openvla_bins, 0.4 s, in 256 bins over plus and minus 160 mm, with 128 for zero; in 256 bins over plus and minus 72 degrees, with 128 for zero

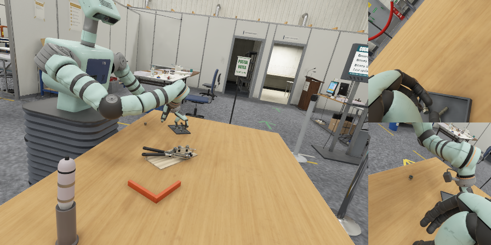R -103 -17 1029, -42 87 27, 3 -29 96, 20, tips 12 23 105, 20 56 105, 5 56 105. L -20 42 1279, -14 94 30, -97 -19 15, 5, tips 15 -27 90, 15 -52 91, 6 -37 62. Base. Camera 449, 14 -94 -30

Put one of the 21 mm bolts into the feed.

128 128 128 128 128 128 65 128 128 128 128 128 128 128 128 128 125 144 128 128 129 128 16 128 128 128 128 128 128 128 128 128 128 128 128
